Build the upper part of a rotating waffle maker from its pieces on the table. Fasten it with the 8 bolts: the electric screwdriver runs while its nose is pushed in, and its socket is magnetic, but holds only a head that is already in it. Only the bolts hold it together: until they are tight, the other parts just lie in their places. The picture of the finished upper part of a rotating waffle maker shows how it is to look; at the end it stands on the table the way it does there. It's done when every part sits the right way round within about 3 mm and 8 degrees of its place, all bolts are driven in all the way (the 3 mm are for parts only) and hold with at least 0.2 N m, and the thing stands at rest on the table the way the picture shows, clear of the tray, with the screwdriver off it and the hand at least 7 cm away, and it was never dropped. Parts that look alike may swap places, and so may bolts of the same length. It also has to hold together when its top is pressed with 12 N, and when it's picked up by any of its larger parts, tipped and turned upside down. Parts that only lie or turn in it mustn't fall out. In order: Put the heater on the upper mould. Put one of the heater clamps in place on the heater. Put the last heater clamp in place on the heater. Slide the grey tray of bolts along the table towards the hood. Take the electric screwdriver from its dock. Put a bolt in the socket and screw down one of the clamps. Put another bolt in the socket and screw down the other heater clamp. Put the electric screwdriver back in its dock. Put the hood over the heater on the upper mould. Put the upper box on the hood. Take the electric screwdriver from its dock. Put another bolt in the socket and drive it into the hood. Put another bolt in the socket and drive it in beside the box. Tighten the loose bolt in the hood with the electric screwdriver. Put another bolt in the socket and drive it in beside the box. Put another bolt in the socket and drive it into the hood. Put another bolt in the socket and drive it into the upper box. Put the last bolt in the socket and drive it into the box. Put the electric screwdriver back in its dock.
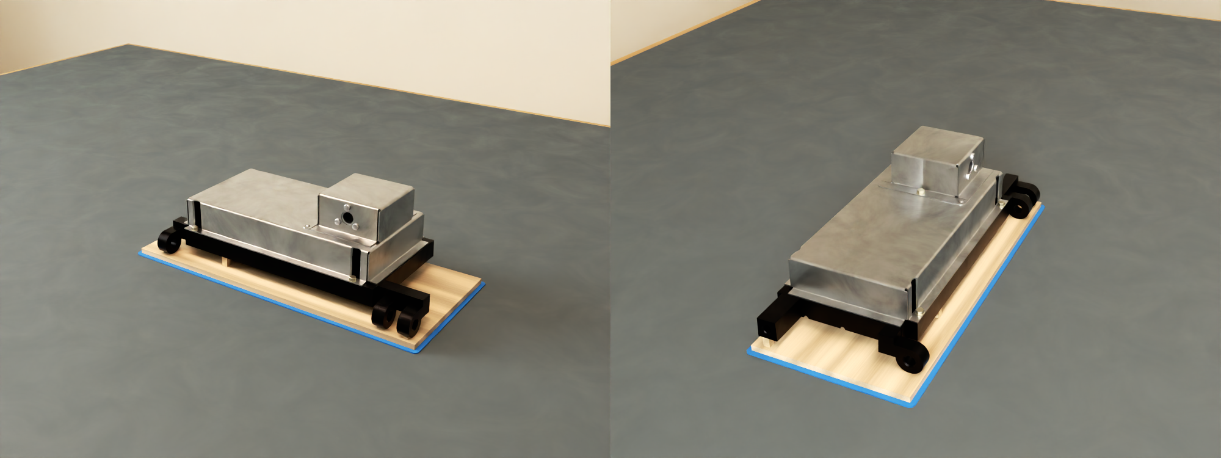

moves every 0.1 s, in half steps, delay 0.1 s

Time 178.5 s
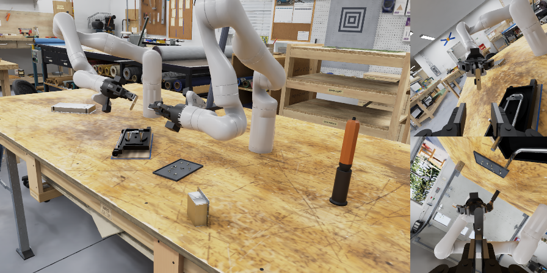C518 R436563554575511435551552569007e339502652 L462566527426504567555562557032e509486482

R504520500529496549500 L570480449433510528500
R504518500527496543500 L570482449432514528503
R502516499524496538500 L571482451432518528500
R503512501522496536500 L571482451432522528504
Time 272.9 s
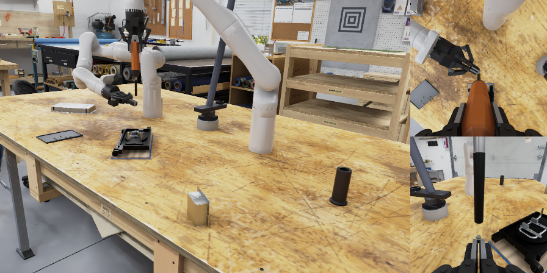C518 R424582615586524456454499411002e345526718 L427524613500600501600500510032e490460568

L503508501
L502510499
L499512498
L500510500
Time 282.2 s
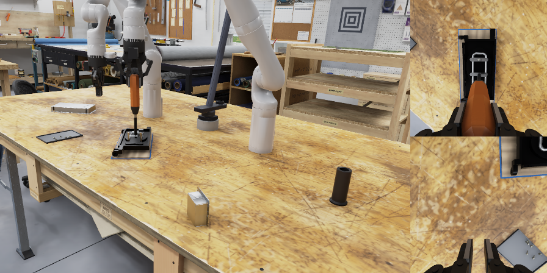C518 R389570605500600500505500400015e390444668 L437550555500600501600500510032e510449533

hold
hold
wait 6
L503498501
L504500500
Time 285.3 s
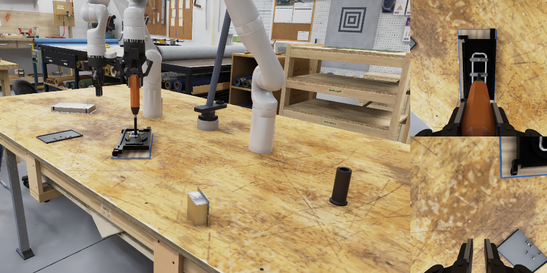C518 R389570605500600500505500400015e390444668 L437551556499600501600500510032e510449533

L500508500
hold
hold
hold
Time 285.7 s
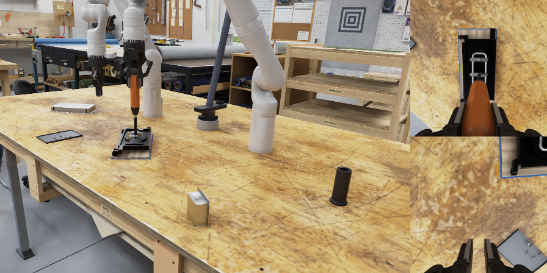C518 R389570605500600500505500400015e390444668 L437551555500600501600500510032e510449533

hold
hold
hold
L500506500
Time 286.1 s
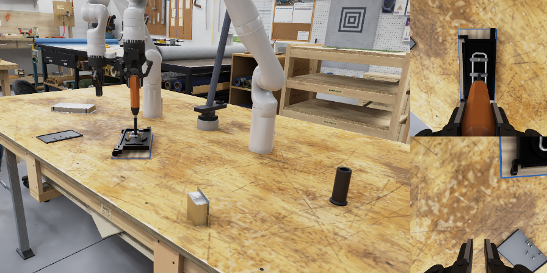C518 R389570605500600500505500400015e390444668 L437551556500600501600500510032e510449533

L500508500
hold
hold
hold
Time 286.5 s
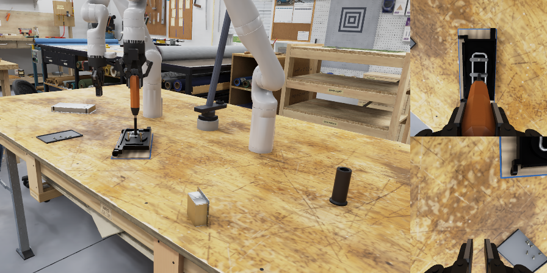C518 R389570605500600500505500400015e390444668 L437551556500600501600500510032e510449533

hold
hold
L500508500
hold
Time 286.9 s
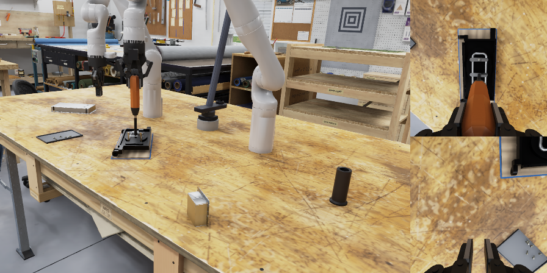C518 R389570605500600500505500400015e390444668 L437551556500600501600500510032e510449533

hold
hold
hold
hold
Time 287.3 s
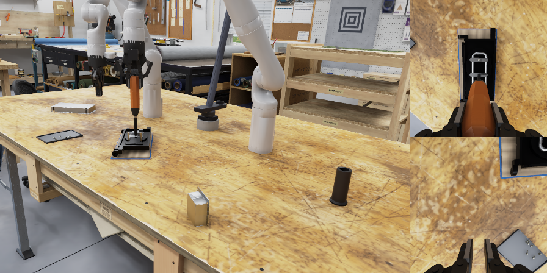C518 R389570605500600500505500400015e390444668 L437552556500600501600500510032e510449533

hold
L502508499
hold
hold
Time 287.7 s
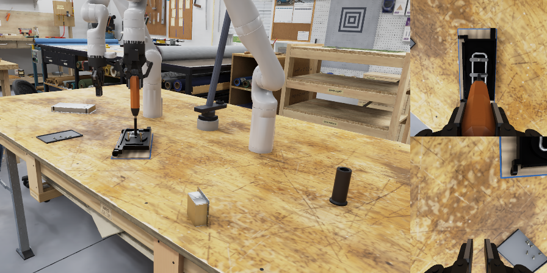C518 R389570605500600500505500400015e390444668 L438552555499600501600501510032e510449533

L500506500
L500508500
hold
hold
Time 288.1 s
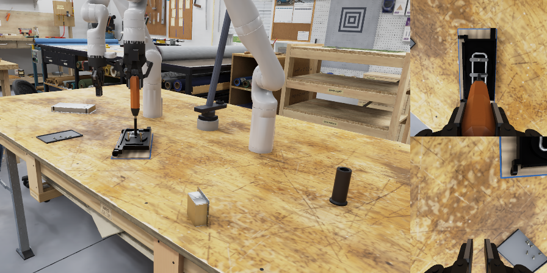C518 R389570605500600500505500400015e390444668 L437552555499600501600501510032e510449533

hold
hold
hold
hold
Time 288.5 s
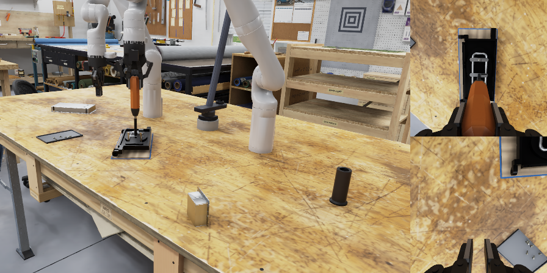C518 R389570605500600500505500400015e390444668 L437552555499600501599500510032e510449533

hold
L500504500
L500496500
L500488500
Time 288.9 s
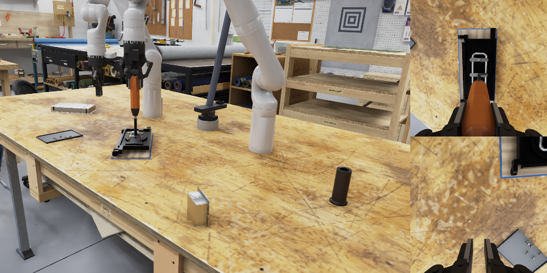C518 R389570605500600500505500400015e390444668 L437552555500600501600500510032e510449533

L500480500
L498466501
L499446498
L505440491500498500500
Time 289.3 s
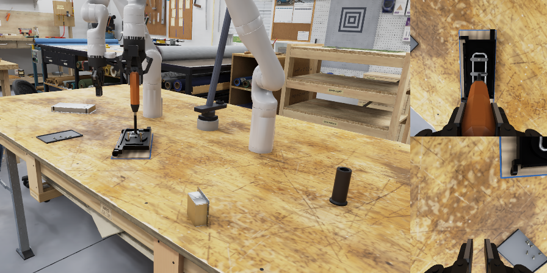C518 R389570605500600500505500400015e390444668 L438546555500600501600500510032e511448533

L521438467500488500500
L541446446500480500500
L557466429500474500500
L566480423500472500500
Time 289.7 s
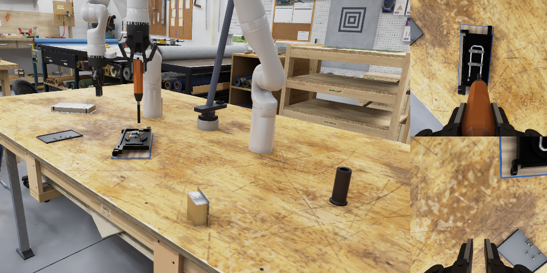C518 R389570605500600500505500400015e390444668 L445535546499600501598501522032e523443533

L568490418500470500500
L568492418500470500500
L568494418499472498500
L568494418499472498500
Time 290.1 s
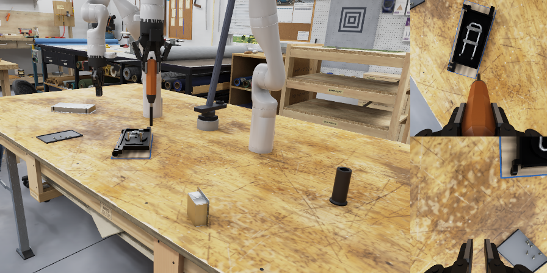C518 R389570605500600500505500400015e390444668 L458534530499600501591501540032e534439534

L566494419499470498500
L566494419499470498500
L566492419499472498500
L566492419500472500500
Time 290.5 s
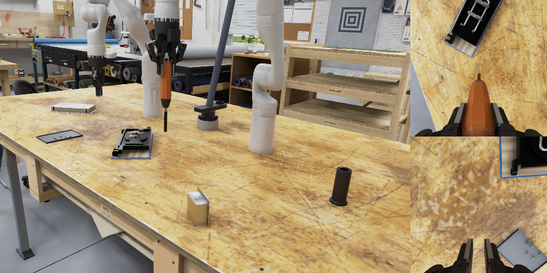C518 R389570605500600500505500400015e390444668 L474533511499600501579500561032e546436537

L568494418500470500500
L568494420499470498500
L569492422497470499500
L570492423497470499500
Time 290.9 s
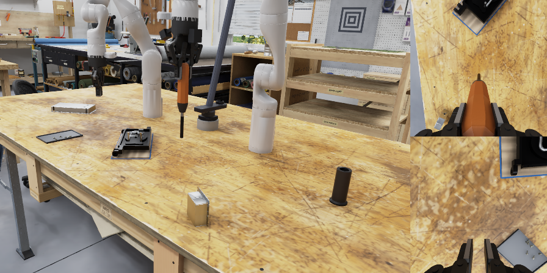C518 R389570605500600500505500400015e390444668 L486532496499600501566500575032e550436538

L576496427500470500500
L580496432500472500500
L584494437500472500500
L587492442499470498500
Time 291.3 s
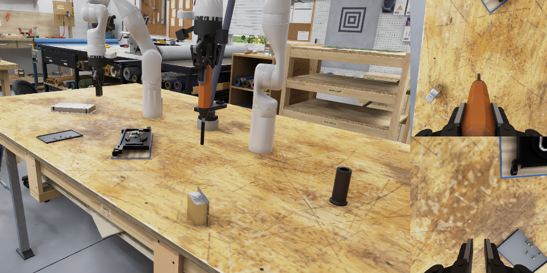C518 R389570605500600500505500400015e390444668 L503531481499600500548500587032e554435539

L590494445499470498500
L591494449498470501500
L596494456500470500500
L599492463499470498500
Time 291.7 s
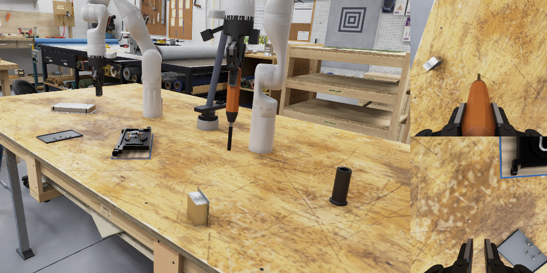C518 R389570605500600500505500400015e390444668 L522531469499600500528500596032e556435539

L600492469499472498500
L600492476500472500500
L603494481500470500500
L603496483499470498500
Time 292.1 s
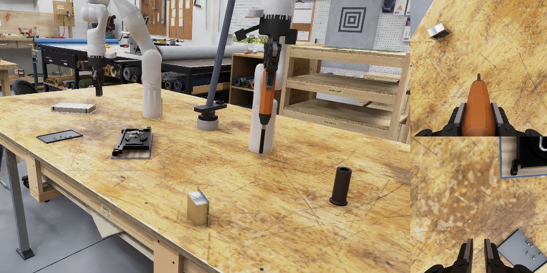C518 R389570605500600500505500400015e390444668 L544529463499600500507500600032e559435539

L602496486499470498500
L602496486500472500500
L603496488500472500500
L603494488499470498500
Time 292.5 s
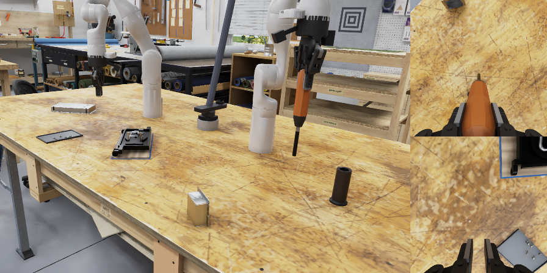C518 R389570605500600500505500400015e390444668 L569529460499600500482500598032e563436537

L604496489499470498500
L602498490500472500500
L590500493500476500500
L573500494499480498500
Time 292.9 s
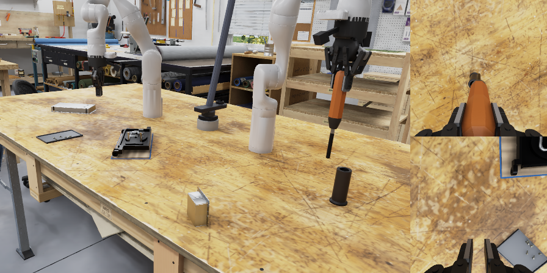C518 R389570605500600500505500400015e390444668 L588529458499600499464500593032e566436534

L550508496499486498500
L529514497500492500500
hold
L502502499
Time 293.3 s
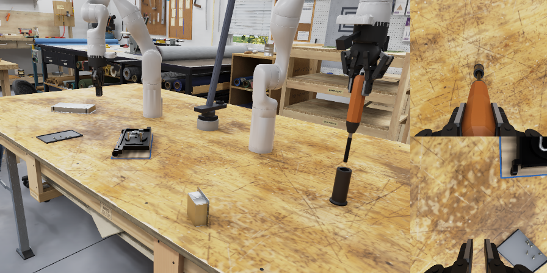C518 R389570605500600500505500400015e390444668 L597531457499600499456500590032e568438530

L500496500499500498500
hold
hold
hold
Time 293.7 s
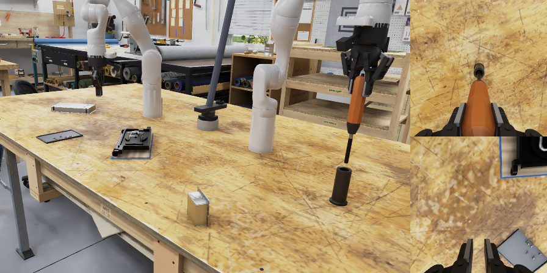C518 R389570605500600500505500400015e390444668 L597531457500600499456501590032e568438529

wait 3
L500502500
L500514500
L498526501
L498532501
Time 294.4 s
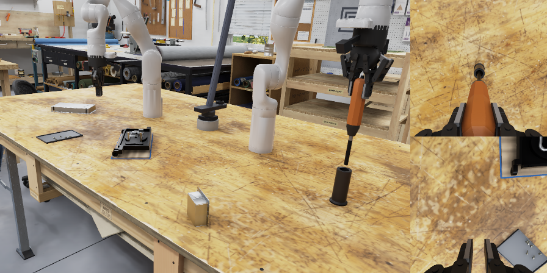C518 R389570605500600500505500400015e390444668 L597534457500600499456501590032e568438529

L500534500
L500542500
L501550502
L501556502
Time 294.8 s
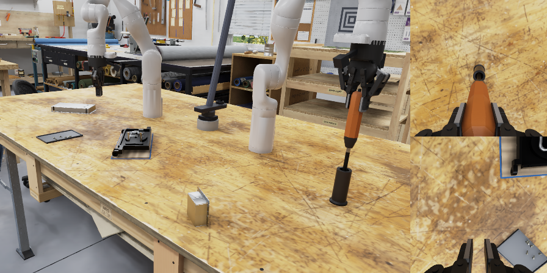C518 R389570605500600500505500400015e390444668 L597542457500600499456500590032e569438528

L500554500
L500546500
L500534500
L500524500
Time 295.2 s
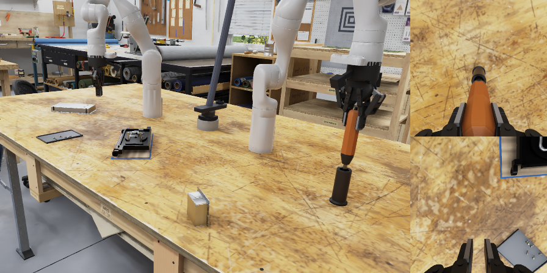C518 R389570605500600500505500400015e390444668 L597555457500600499456500590032e570440523

L500516500
L498514501
L500512500
hold
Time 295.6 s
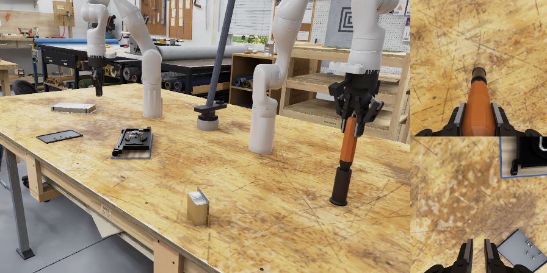C518 R389570605500600500505500400015e390444668 L597558457500600499456501590032e571440522

L500500500
hold
hold
L500498500500500500528
hold
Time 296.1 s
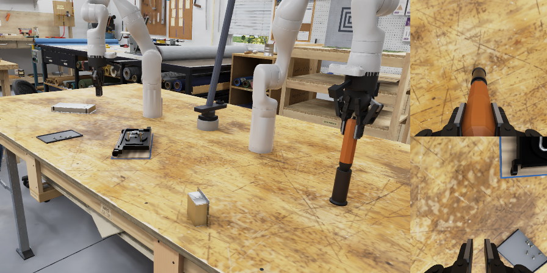C518 R389570605500600500505500400015e390444668 L597559457500600499456501590032e571441521

hold
hold
hold
hold
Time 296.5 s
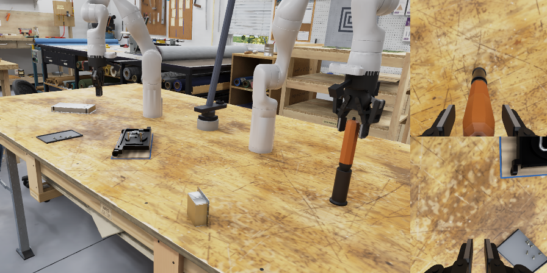C518 R389570605500600500505500400015e390444668 L597558457500600499456501590060e571441522

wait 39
R500500500500500500506
R492502508 L500488500
R479504517501500497508 L500470500
R460508534500502494500 L496442500
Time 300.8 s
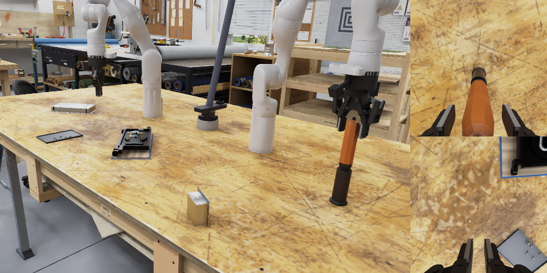C518 R389570606500600500505500400015e390444668 L597558457500600500456500590060e571441522

R444510547499502492505 L488422503501504502500
R433514558500502489500 L464424513500514500500
R426516561500502489507 L433452526500528500500
R423518564500502489500 L407478532502536499500
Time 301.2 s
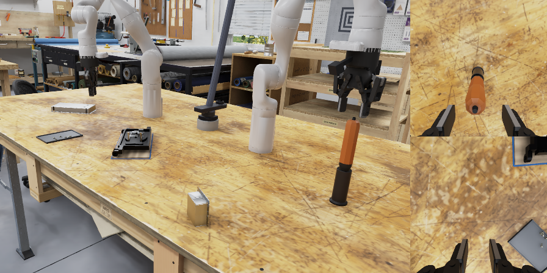C518 R378572615506600500504499400028e385447678 L594544458500600499460501591060e568438529

R425518566500502489505 L402492534502538499500
R425516566500502489500 L398502536500540500500
R425516564501502491507 L401510539500540500500
R425516564502502490500 L403516538501540502500
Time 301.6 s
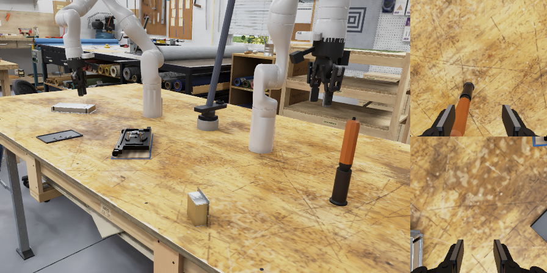C518 R362575629514599499502498400039e376456691 L573541465500600499487501599060e563435540

R425518566502504488505 L402522536501538502500
R424516566502504488500 L402526534500538500500
R423516564501502491505 L402530534500538500500
R424514562501502491500 L402530536501538502500
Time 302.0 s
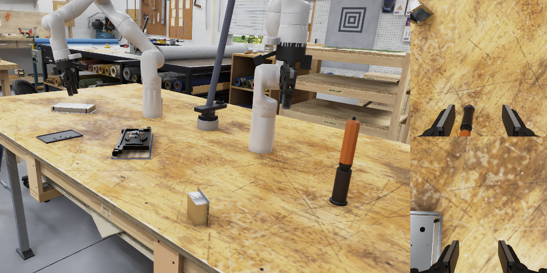C518 R345579643522597499500499400051e368466700 L552546473500600500515501599060e561434545

R425516566502502488500 L404532540501538502500
R427516563502502488500 L407532541500538500500
R424518562502502490500e455564512 L408532545500538500500
R423518560502502490500 L409532546501538502500
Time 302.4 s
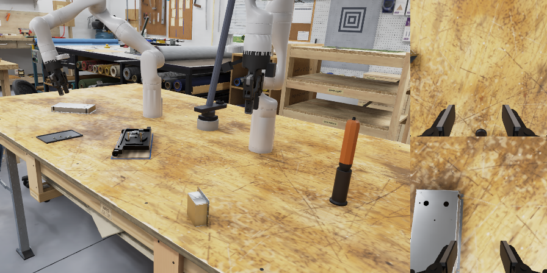C518 R327582658531595498498498400056e357480706 L529553483500600500546500589060e558434544

R424520562502502488500 L410532550501538502500
R427518558501500491500 L415532555501538502500
R430518555501500491500 L420530557498536501500
R439522547501500493500 L423532560498536501500
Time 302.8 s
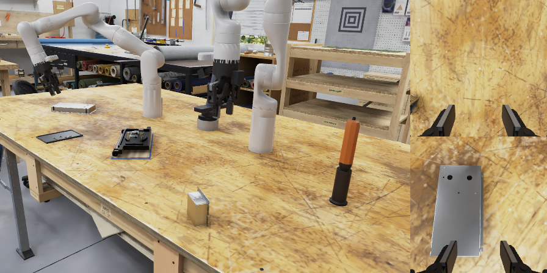C518 R313586670538593498497499400056e350491706 L513559492500600501566500575060e555435541

R453532539503500492500 L425534564501538502500e479506470
R467534525 L430532566501536502500
R480532510502500499500 L439530567501534502500
R490520502 L450524557501528502500
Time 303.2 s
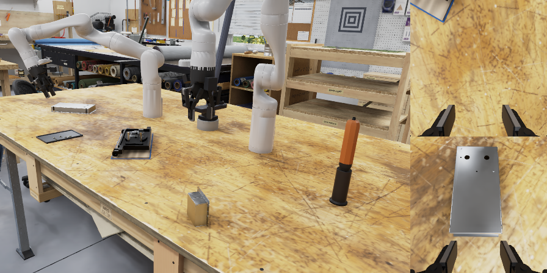C518 R303591679543590498496499400056e342505702 L497566506500600500584500554060e550436535

R496510500 L466516538500520500500
L479508524500510500500
L490502508501504502500
hold
